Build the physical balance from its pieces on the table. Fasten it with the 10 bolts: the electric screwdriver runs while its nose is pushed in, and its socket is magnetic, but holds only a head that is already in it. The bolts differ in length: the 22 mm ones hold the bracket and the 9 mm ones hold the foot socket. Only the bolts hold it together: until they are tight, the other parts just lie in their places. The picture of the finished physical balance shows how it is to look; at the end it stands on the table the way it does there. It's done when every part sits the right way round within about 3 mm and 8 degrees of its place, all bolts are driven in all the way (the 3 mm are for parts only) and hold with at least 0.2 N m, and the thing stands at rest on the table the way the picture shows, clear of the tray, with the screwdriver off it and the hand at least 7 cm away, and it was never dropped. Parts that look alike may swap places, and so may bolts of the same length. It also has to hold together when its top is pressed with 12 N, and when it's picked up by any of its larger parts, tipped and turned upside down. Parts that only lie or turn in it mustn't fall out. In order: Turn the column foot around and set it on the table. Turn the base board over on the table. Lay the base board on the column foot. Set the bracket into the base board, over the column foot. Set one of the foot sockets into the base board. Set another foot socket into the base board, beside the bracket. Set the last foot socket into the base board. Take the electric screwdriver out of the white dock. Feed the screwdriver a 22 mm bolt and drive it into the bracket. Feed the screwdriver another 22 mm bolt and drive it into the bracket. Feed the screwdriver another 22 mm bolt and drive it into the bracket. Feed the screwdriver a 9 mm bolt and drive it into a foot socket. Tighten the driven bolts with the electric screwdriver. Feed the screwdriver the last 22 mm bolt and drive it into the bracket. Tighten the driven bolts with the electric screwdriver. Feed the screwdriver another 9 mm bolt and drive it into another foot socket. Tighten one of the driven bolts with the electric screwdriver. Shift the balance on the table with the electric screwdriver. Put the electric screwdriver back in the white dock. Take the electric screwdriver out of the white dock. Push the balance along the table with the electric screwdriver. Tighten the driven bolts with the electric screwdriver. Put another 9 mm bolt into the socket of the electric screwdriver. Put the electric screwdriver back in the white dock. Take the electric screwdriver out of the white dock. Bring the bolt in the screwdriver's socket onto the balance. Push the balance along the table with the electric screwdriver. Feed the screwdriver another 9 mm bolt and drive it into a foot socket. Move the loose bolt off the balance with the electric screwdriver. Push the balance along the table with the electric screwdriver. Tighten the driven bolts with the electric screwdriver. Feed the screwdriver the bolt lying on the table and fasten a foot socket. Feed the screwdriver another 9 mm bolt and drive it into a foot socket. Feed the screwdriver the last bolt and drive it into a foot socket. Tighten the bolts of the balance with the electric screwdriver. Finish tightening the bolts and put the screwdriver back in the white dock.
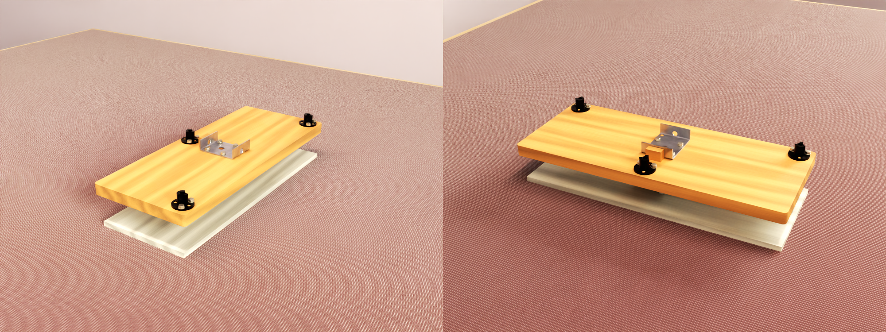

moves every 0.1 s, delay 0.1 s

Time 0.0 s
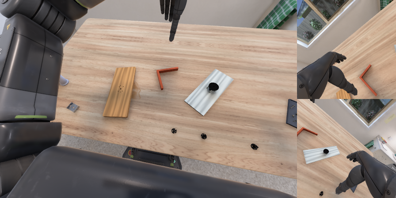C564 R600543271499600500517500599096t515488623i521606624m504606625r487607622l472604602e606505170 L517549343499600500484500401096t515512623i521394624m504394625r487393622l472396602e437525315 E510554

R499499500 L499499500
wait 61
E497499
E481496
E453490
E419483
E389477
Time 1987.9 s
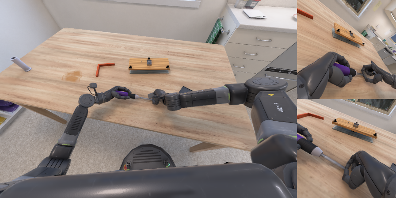C558 R506640339463593502503498600000t518539606i519552608m507544566r490542558l478541553e598570305 L468626340594533491500475403023t515474624i523437625m506436625r490457556l478458551e405620245 E497553

Rt500504497 L500499499481494501500
R500498499 L500499500479493502500
R500498500 L500499500478492502500
L499499500477492502500
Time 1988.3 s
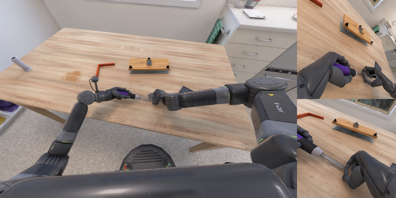C558 R506640339463593502503499600000t518539606i519552608m507544566r490542558l478541553e598570305 L468626340594531490507452413023t515474624i523437625m506436625r490457556l478458551e403619248 E497553

R499500500 L499499499477492502500i499510497
L500499499478493502500
L500500499478493501500
L500500499478493501500
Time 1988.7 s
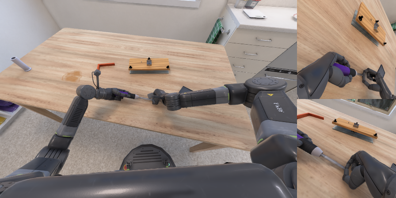C558 R506640339462593502503498600000t518539606i519552608m507544566r490542558l478541553e598571305 L467626340595529491516427433022t515474624i524437625m506436625r490457556l478458551e403617254 E497553

L500500499478493502500
L501499499480494502500
R500499499 L501499499484495502500
L501499499496499501500
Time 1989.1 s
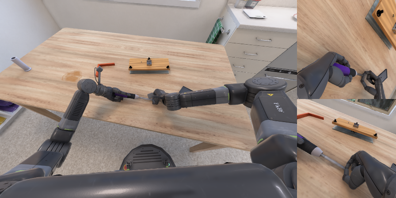C558 R506640339462593502503499600000t518539606i519552608m507544566r490542558l478541553e598571305 L467627340596527491521411459022t515474624i524437625m506436625r490457556l478458551e403615260 E497553

R500498499 L501498499509503501500
L500498499518505500500
L500498499522506500500
R500498499 L501499499523507500500i498510496
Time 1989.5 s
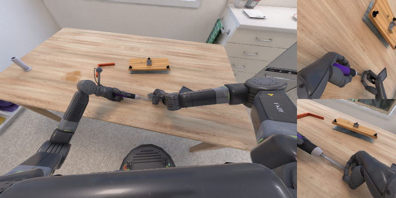C558 R506640339463593502503499600000t518539606i519552608m507544566r490542558l478541553e598570305 L467626340596528491519417447022t515474624i524437625m506436625r490457556l478458551e403615259 E497553

L501498500523507501500
R500499499 L501498500522507500500
L501499499522506500500
R499500499 L500499499523506500500
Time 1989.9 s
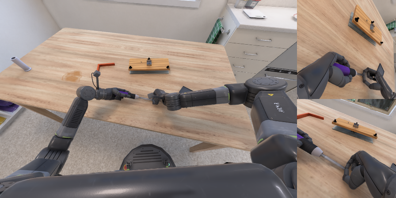C558 R506640339462593502503499600000t517539606i519551608m507544566r490542558l478541553e598571305 L468627340595531490511441420023t515474624i523437625m506436625r490457556l478458551e403617251 E497553

L501498499523506500500i499510497
L501498499523507500500
L501499499522506500500
R500499500 L501499499519505500500
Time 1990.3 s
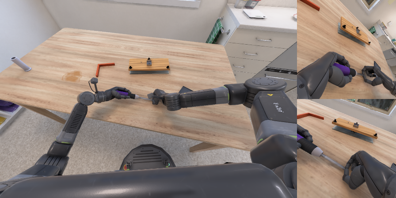C558 R506640339462593502503498600000t517539606i519551608m507544566r490542558l478541553e598571305 L468626340594533490503465406022t515474624i524437625m506436625r490457556l478458551e403619247 E497553

L501499499514504500500
L501499500508502500500
hold
Lt502476492
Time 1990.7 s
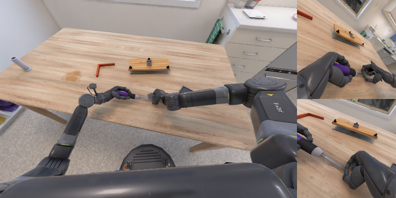C558 R506640339462593502503498600000t517539606i519551608m507544566r490542558l478541553e598571305 L468626340594533491498481402022t515474624i524437625m506436625r490457556l478458551e405620245 E497553

hold
hold
Rt501504498i501498499
R501499499t500503498m500500501l501500500
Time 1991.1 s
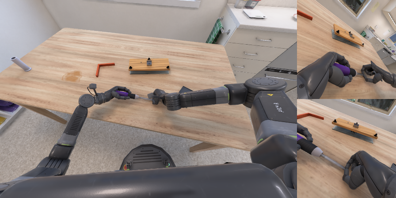C558 R506640339462593502503498600000t517539606i519551608m507544566r490542558l478541553e598571305 L468626340594533491498481402022t515474624i524437625m506436625r490457556l478458551e405620244 E497553

R503499499i500498500r500500501l501500501
R505499499t500502499m500500502r500500502e504496499
R507499499i500499499m500500503r500499503l500499502 L500498499
R509499499t500501500l500499502
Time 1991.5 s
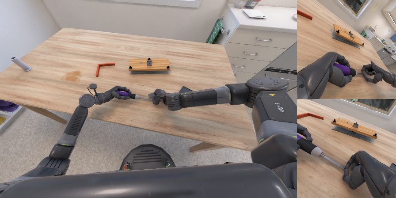C558 R507640339462593502503498600000t517539606i519552609m507544567r490541560l479541554e598570305 L468626340594533491498481402022t515474624i524437625m506436625r490457556l478458551e405620244 E497553

R509500498i500498499m500500503r500500502
R508499499l500500501
R505499499l500500501
Rr500500501
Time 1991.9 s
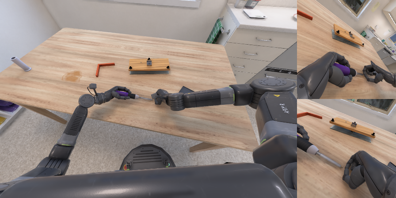C558 R510640339463593502503498600000t517540606i519551608m507543570r490541562l479540556e601569303 L468626340594533492498481402022t515474624i524437625m506436625r490457556l478458551e405620244 E497553

R501499499t500501500
hold
hold
hold
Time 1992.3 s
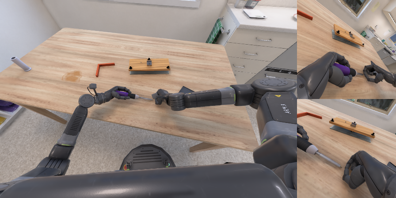C558 R510640339463593502502498600000t517540606i519551608m507544571r490541563l478540557e602569303 L468626340594533492498481402022t515474624i524437625m506436625r490457556l478458551e405620244 E497553

hold
hold
hold
hold
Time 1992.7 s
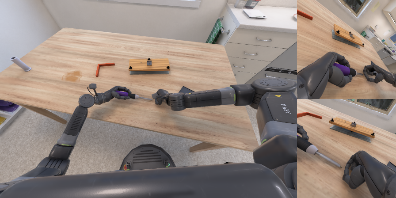C558 R510640339463593502503498600000t517540606i519551608m507544571r490541563l478540557e602569303 L468626340594533492498481402022t515474624i524437625m506436625r490457556l478458551e405620244 E497553

hold
hold
hold
hold
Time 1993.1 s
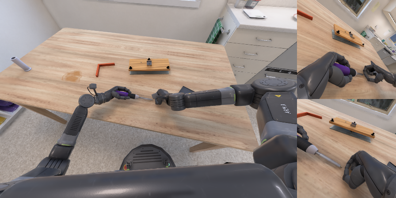C558 R510640339463593502503498600000t517540606i519551608m507544571r490541563l478540557e602569303 L468626340594533492498481402022t515474624i524437625m506436625r490457556l478458551e405620244 E497553

hold
hold
hold
hold
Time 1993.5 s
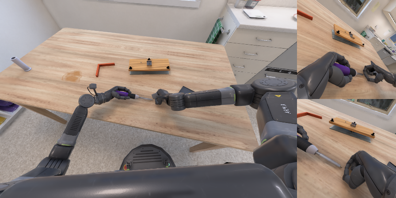C558 R510640339463593502503498600000t517540606i519551608m507544571r490541563l478540557e602569303 L468626340594533492498481402022t515474624i524437625m506436625r490457556l478458551e405620244 E497553

hold
hold
hold
hold
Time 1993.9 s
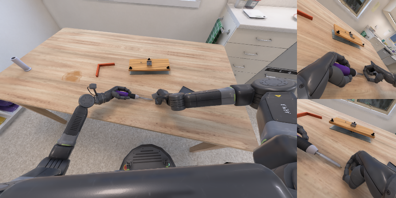C558 R510640339463593502503498600000t517540606i519551608m507544571r490541563l478540557e602569303 L468626340594533492498481402022t515474624i524437625m506436625r490457556l478458551e405620244 E497553

hold
hold
hold
hold
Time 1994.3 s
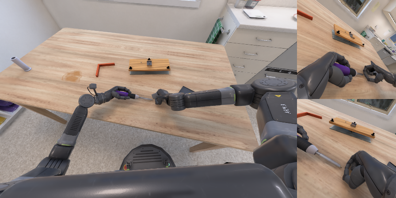C558 R510640339463593502503498600000t517540606i519551608m507544571r490541563l478540557e602569303 L468626340594533492498481402022t515474624i524437625m506436625r490457556l478458551e405620244 E497553

hold
hold
hold
hold
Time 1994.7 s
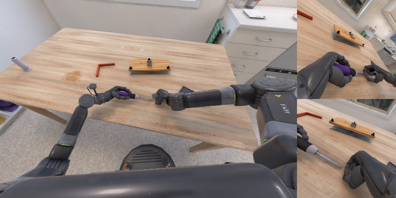C558 R510640339463593502503498600000t517540606i519551608m507544571r490541563l478540557e602569303 L468626340594533492498481402022t515474624i524437625m506436625r490457556l478458551e405620244 E497553

hold
hold
hold
hold
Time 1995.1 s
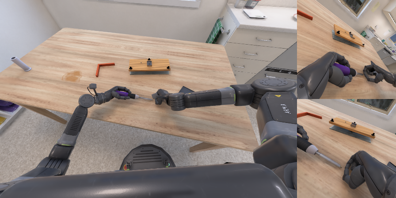C558 R510640339463593502503498600000t517540606i519551608m507544571r490541563l478540557e602569303 L468626340594533492498481402022t515474624i524437625m506436625r490457556l478458551e405620244 E497553

hold
hold
hold
hold
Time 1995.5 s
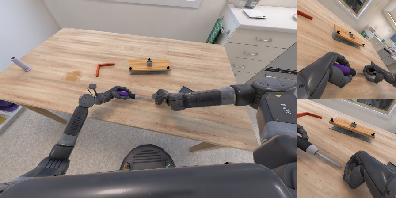C558 R510640339463593502503498600000t517540606i519551608m507544571r490541563l478540557e602569303 L468626340594533492498481402022t515474624i524437625m506436625r490457556l478458551e405620244 E497553

hold
Lt503476492
hold
Rt500499500i500501499m499500501r500499501l501500501
